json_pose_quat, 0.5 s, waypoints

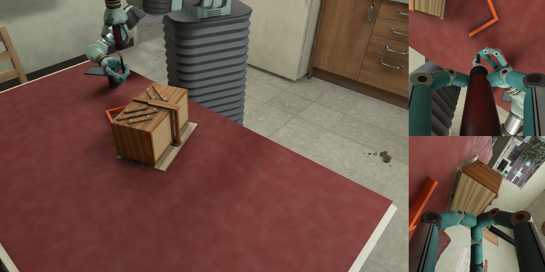R 467 163 128, -39 90 -20, -8 18 98, 0, tips 0 -8 131, 7 3 131, -7 4 131. L 463 161 291, 0 2 -100, 100 10 0, 25, tips 0 22 132, 18 -9 131, -17 -8 131. Base. Camera 634 1547 835, -29 -74 -61, -93 37 -1
{"right": {"position": [0.467, 0.163, 0.128], "rotation": [0.129, 0.158, -0.757, -0.621], "gripper": 0.000, "thumb": [0.000, -0.008, 0.131], "index": [0.007, 0.003, 0.131], "middle": [-0.007, 0.004, 0.131]}, "left": {"position": [0.463, 0.161, 0.291], "rotation": [0.004, -0.673, -0.740, -0.007], "gripper": 0.025, "thumb": [0.000, 0.022, 0.132], "index": [0.018, -0.009, 0.131], "middle": [-0.017, -0.008, 0.131]}, "base": [0.000, 0.000, 0.000]}

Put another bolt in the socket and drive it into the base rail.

{"right": {"thumb": [0.000, -0.007, 0.130], "index": [0.004, 0.002, 0.129], "middle": [-0.004, 0.002, 0.129]}, "left": {"position": [0.463, 0.161, 0.289], "gripper": 0.010, "thumb": [0.000, 0.007, 0.121], "index": [0.000, 0.005, 0.115], "middle": [-0.003, 0.001, 0.121]}}
